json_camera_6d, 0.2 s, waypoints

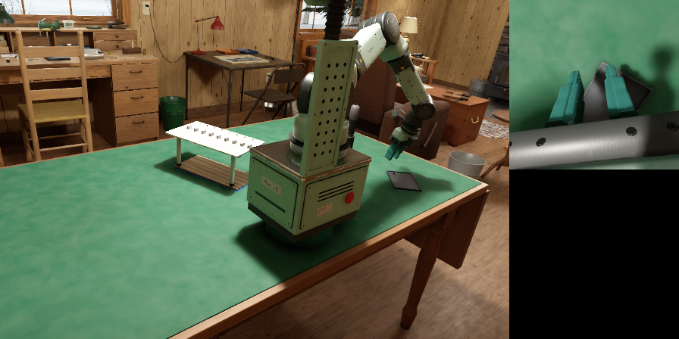R 524 -54 1513, -26 73 64, 83 -17 53, 28. Camera 1392, 8 -90 -42
{"arm": {"position": [0.524, -0.054, 1.513], "rotation": [-0.493, -0.666, 0.559, 0.831, -0.173, 0.528], "gripper": 0.028}}

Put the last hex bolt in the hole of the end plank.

{"arm": {"position": [0.538, -0.033, 1.525], "rotation": [-0.495, -0.669, 0.554, 0.832, -0.179, 0.526], "gripper": 0.028}}
